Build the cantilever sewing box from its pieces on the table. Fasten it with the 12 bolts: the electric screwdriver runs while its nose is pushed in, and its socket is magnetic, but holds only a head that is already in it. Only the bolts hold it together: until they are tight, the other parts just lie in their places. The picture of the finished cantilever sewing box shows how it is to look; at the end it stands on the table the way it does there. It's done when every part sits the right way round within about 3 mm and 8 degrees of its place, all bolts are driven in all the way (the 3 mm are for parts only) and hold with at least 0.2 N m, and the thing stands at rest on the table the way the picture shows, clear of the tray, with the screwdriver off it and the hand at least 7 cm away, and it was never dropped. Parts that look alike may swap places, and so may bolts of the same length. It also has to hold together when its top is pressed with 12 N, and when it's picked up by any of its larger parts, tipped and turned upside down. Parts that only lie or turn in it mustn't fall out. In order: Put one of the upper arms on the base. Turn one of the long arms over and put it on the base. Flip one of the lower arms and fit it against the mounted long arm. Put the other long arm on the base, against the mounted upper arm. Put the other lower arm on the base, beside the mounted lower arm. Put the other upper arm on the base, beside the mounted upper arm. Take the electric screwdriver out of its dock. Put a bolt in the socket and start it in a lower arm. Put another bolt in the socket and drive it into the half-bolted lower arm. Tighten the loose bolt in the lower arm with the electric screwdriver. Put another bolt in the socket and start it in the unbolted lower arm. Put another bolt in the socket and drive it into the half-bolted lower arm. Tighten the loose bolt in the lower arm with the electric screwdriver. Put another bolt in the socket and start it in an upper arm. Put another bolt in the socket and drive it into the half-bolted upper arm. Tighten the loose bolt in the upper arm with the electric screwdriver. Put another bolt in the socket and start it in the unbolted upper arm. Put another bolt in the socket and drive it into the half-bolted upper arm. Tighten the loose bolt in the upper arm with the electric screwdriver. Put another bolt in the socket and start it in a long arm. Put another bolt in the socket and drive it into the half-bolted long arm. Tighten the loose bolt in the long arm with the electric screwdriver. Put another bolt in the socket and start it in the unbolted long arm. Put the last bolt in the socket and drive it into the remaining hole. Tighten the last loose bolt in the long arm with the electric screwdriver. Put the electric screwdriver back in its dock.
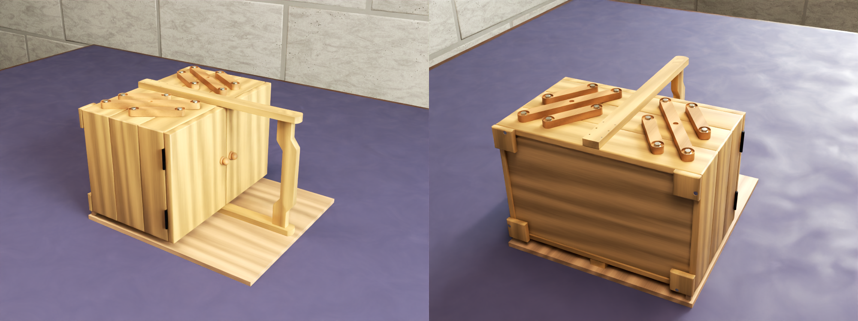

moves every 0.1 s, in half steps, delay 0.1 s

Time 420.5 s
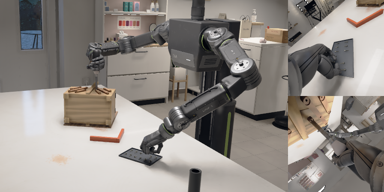C515 R439588685460512409591520463000t514542601i518546604m504531599r489540603l477539590e476574795 L511653590500598522600500502003t514472590i515449592m505463562r492466555l482467550e595569586

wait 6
R503498503
R503496503
R501494504
hold
hold
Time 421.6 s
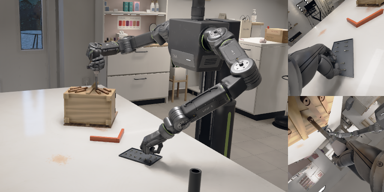C515 R438588685460512409591520463000t514542601i518546604m504531599r489540603l477539590e476574795 L511653590500598522600500502003t514472590i515449592m505463562r492466555l482467550e595569586

R500498503
hold
R501500501
R503500503
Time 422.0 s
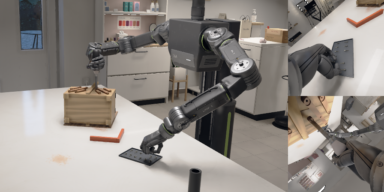C515 R438588685460512409591520463000t514542601i518546604m504531599r489540603l477539590e476574795 L511653590500598522600500502003t514472590i515449592m505463562r492466555l482467550e595569586

R503502503
hold
hold
hold
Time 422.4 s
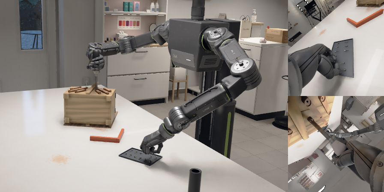C515 R438588686460512409591520463000t514542601i518546604m504531599r489540603l477539590e476574795 L511653590500598522600500502003t514472590i515449592m505463562r492466555l482467550e595569586

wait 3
R503498500
R503496500
R503494500
R503492500
R503494500
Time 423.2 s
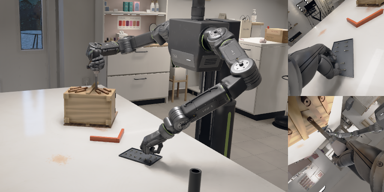C515 R438588685460512409591520463000t514542601i518546604m504531599r489540603l477539590e476574795 L511653590500598522600500502003t514472590i515449592m505463562r492466555l482467550e595569586

R503496500t504513494
R503500500
hold
R501502501
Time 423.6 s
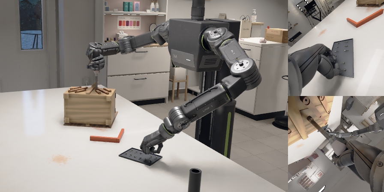C515 R439588685460512409591520463000t514542601i518546604m504531599r489540603l477539590e476574795 L511653590500598522600500502003t514472590i515449592m505463562r492466555l482467550e595569586

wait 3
R501500501
hold
Ri499483491
hold
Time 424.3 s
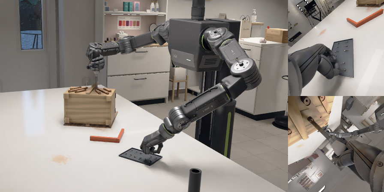C515 R438588685460512409591520463000t514542601i518546604m504531599r489540603l477539590e476574794 L511653590500598522600500502003t514472590i515449592m505463562r492466555l482467550e595569586

Ri499483492l500499500
Ri500484493
R503496503
R503494503i498482491
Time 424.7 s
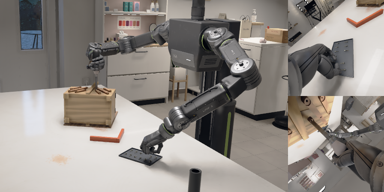C515 R438588685460512409591520463000t514542600i520546604m504531599r489540603l476539591e476574795 L511653590500598522600500502003t514472590i515449592m505463562r492466555l482467550e595569586

R501494504t505513494i496482490m500502502l504498498
hold
Ri498483491l503498499
R503498503i499484492m500501500l500499500
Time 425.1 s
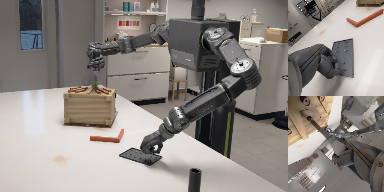C515 R438588685460512409591520463000t514541601i517546604m504532601r489540603l479538589e476574795 L511653590500598522600500502003t514472590i515449592m505463562r492466555l482467550e595569586

R503500503m500500499l499500500
hold
R501502501i498483491m500500501l501499500
Rm500501501
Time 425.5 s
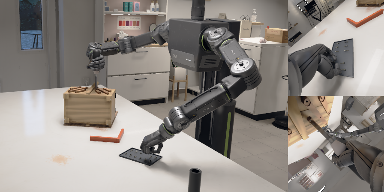C515 R438587686460512409591520463000t514542601i518546604m504532600r489540603l478539590e476574795 L511653590500598522600500502003t514472590i515449592m505463562r492466555l482467550e595569586

hold
Ri498483491l500498499
Rl501498499
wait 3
R503498500
R503496500l501499500
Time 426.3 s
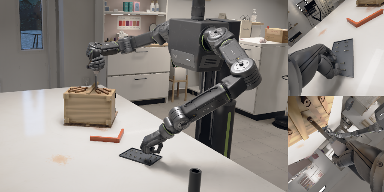C515 R438588686460513409591520463000t514541601i518546604m504532600r489540603l478538590e476574795 L511653590500598522600500502003t514472590i515449592m505463562r492466555l482467550e595569586

R501494499
R503492497
R503494497
Rl501500500
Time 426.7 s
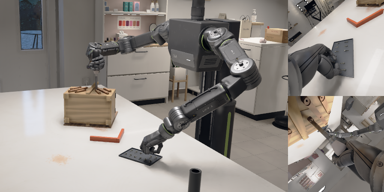C515 R438587685460512409591520463000t514541601i518547604m504532600r489540603l477538590e476574795 L511653590500598522600500502003t514472590i515449592m505463562r492466555l482467550e595569586

hold
R501500501
R501502501l501499499
hold
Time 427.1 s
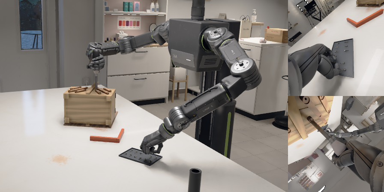C515 R438587685460512409591520463000t514541601i518547604m504532600r489540603l477539591e476574794 L511653590500598522600500502003t514472590i515449592m505463562r492466555l482467550e595569586

hold
R503500500
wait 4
Rl500499500
R501498501
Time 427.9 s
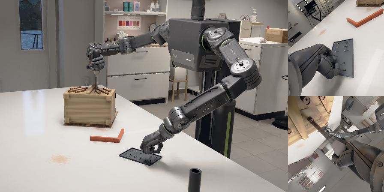C515 R438588685460512409591520463000t514541601i518546604m504532600r489540603l477539590e476574794 L511653590500598522600500502003t514472590i515449592m505463562r492466555l482467550e595569586

R501494501
hold
R503492503
R503494503
R503498503
hold
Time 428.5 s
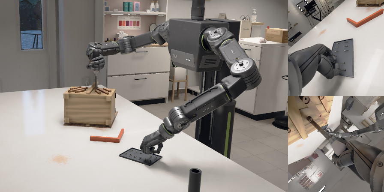C515 R438587685460512409591520463000t514541601i518547604m504532600r489540603l477539590e476574794 L511653590500598522600500502003t514472590i515449592m505463562r492466555l482467550e595569586

R501502501
hold
hold
R503500503
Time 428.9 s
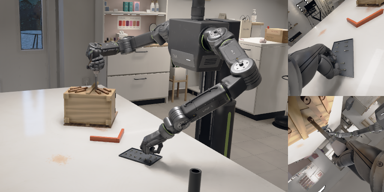C515 R438588685460512409591520463000t514541601i518546604m504532600r489540603l477539590e476574794 L511653590500598522600500502003t514472590i515449592m505463562r492466555l482467550e595569586

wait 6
R501498501
R501494501
R504494502
hold
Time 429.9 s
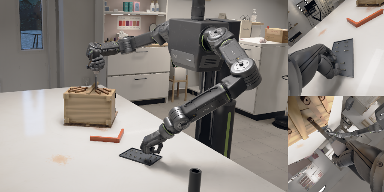C515 R438588685460512409591520463000t514541601i518547604m504532600r489540603l477539590e476574794 L511653590500598522600500502003t514472590i515449592m505463562r492466555l482467550e595569586

hold
R503498503t505513494
R503500503
hold
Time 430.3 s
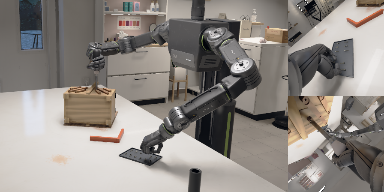C515 R439588685460512409591520463000t514541601i518547604m504532600r489540603l477539590e476574795 L511653590500598522600500502003t514472590i515449592m505463562r492466555l482467550e595569586

R501500501
R501500501
hold
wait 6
R501498501
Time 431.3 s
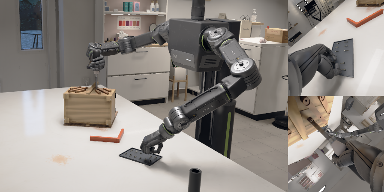C515 R439588685460512409591520463000t514541601i518546604m504532600r489540603l477539590e476574795 L511653590500598522600500502003t514472590i515449592m505463562r492466555l482467550e595569586

R501494501
hold
R500494500
hold
R501498501
R501500501
R501502501t504513494
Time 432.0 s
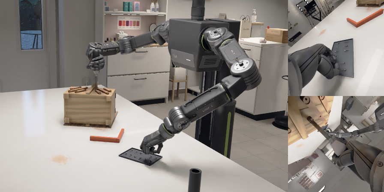C515 R438587685460512409591520463000t514541601i518546604m504532600r489540603l477539590e476574794 L511653590500598522600500502003t514472590i515449592m505463562r492466555l482467550e595569586

hold
hold
R501500501
hold
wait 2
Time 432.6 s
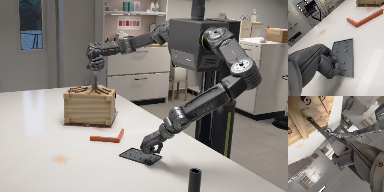C515 R438588685460512409591520463000t514541601i518546604m504532600r489540603l477539590e476574794 L511653590500598522600500502003t514472590i515449592m505463562r492466555l482467550e595569586

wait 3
R503496503
R504494502
R506494503
R507494502
R506496503
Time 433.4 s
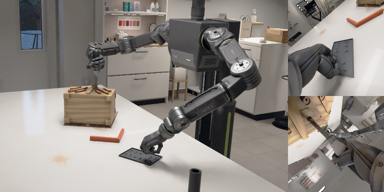C515 R439588685460512409591520463000t514541601i518546604m504532600r489540603l477539590e476574795 L511653590500598522600500502003t514472590i515449592m505463562r492466555l482467550e595569586

R504498502
R501500501
R501502501
hold
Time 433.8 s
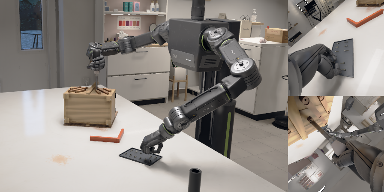C515 R439588685460512409591520463000t514541601i518546604m504532600r489540603l477539590e476574795 L511653590500598522600500502003t514472590i515449592m505463562r492466555l482467550e595569586

hold
hold
R501500501
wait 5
R501496501
R501494501
R499494501
hold
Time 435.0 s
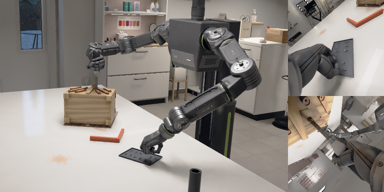C515 R439588685460512409591520463000t514541601i518546604m504532600r489540603l477539590e476574795 L511653590500598522600500502003t514472590i515449592m505463562r492466555l482467550e595569586

hold
R501498501
R501500501
hold
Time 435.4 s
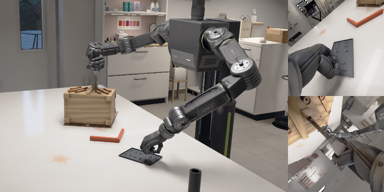C515 R438588685460512409591520463000t514541601i518546604m504532600r489540603l477539590e476574794 L511653590500598522600500502003t514472590i515449592m505463562r492466555l482467550e595569586

R504502502
R504502502
hold
hold
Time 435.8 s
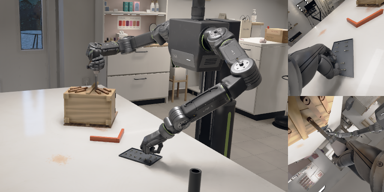C515 R438588685460512409591520463000t514541601i518546604m504532600r489540603l477539590e476574794 L511653590500598522600500502003t514472590i515449592m505463562r492466555l482467550e595569586

hold
hold
hold
R501500501
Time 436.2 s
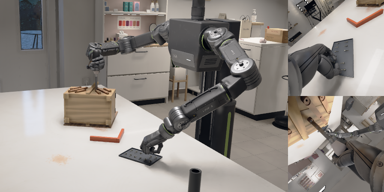C515 R438588685460512409591520463000t514541601i518546604m504532600r489540603l477539590e476574794 L511653590500598522600500502003t514472590i515449592m505463562r492466555l482467550e595569586

R501498501
R501496501i499482490
R501494501
R501492501
R501494501
hold
R503500503
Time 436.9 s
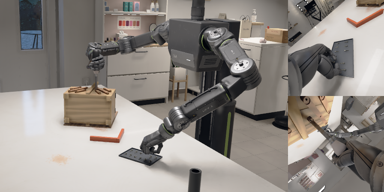C515 R438587685460512409591520463000t514541601i518546603m504532600r489540603l477539590e476574794 L511653590500598522600500502003t514472590i515449592m505463562r492466555l482467550e595569586

hold
R501502501
hold
hold
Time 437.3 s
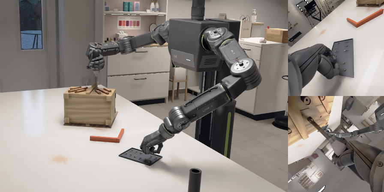C515 R438588685460512409591520463000t514541601i518546603m504532600r489540603l477539590e476574794 L511653590500598522600500502003t514472590i515449592m505463562r492466555l482467550e595569586

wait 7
R503496500
R504494502
hold
R504496502
R504498502
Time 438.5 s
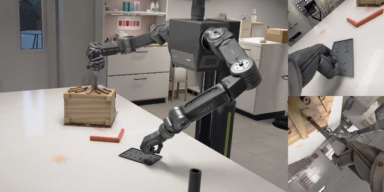C515 R438588685460512409591520463000t514541601i518546603m504532600r489540603l477539590e476574794 L511653590500598522600500502003t514472590i515449592m505463562r492466555l482467550e595569586

R503500503t505513494
R501502501
hold
hold
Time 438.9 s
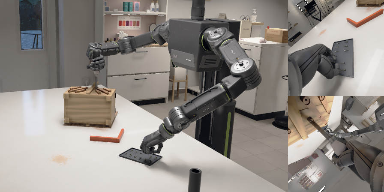C515 R439588685460512409591520463000t514541601i518546603m504532600r489540603l477539590e476574794 L511653590500598522600500502003t514472590i515449592m505463562r492466555l482467550e595569586

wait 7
R501498501
R501496501
R501494501
R500494503
R500496503
